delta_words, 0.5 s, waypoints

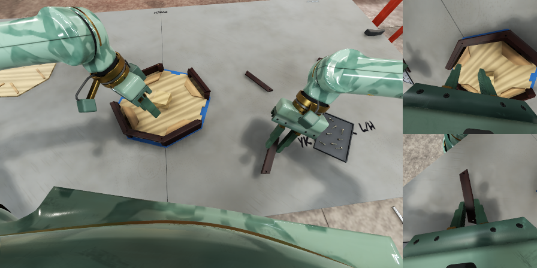R 201 429 169, -31 87 -38, -91 -15 39, 20. L -138 375 253, 30 95 -2, -74 25 62, 40. Base. Camera 487, 0 90 43, 100 0 0

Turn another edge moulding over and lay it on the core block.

R left 80 up 40 away 60 tipaway 26 ccw 30 tipleft 24 close 3 L right 30 up 20 away 30 tipnear 22 ccw 42 tipright 11 B500500500
